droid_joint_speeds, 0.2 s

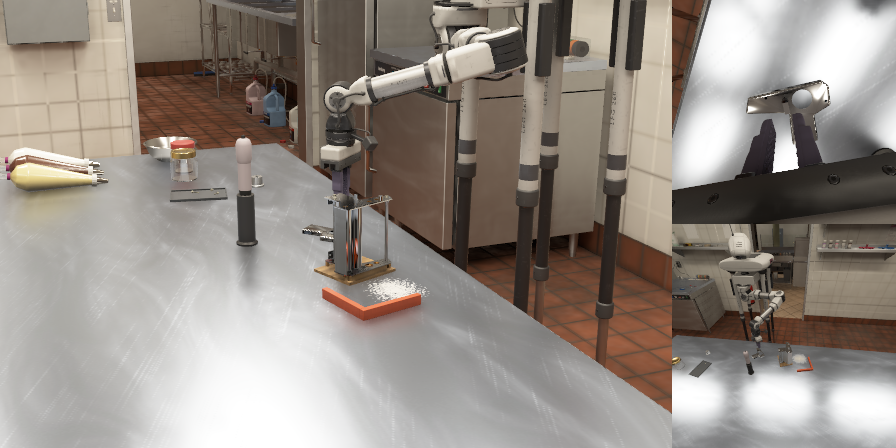R joints -82 96 106 116 92 74 15, 633 192 89, 0 1 -100, 75 67 0, 21. Torso joints 668. Base. Camera 1357 2042 648, -34 -89 -30, -93 36 -1

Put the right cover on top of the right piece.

[0.04, -0.09, 0.12, -0.05, 0.12, -0.07, -0.02, 0.81, 0.000, 0.000, 0.000, 0.00]
